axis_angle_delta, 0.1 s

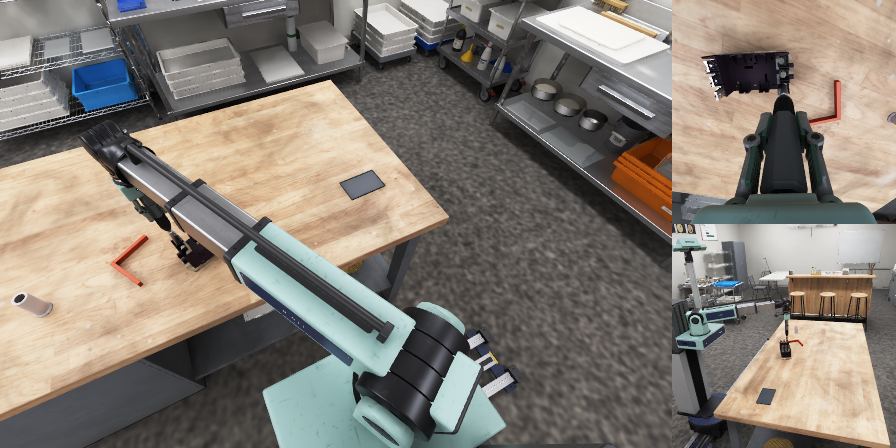R 692 343 232, -2 2 -100, -36 93 2, 29. Base. Camera 20 138 899, 52 -25 -82, -44 -90 0

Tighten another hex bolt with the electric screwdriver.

position: 0.0 0.0 0.3; rotation: 0.96 -0.25 -0.11 0.2; gripper: 0.0
base: 0.0 0.0 0.0
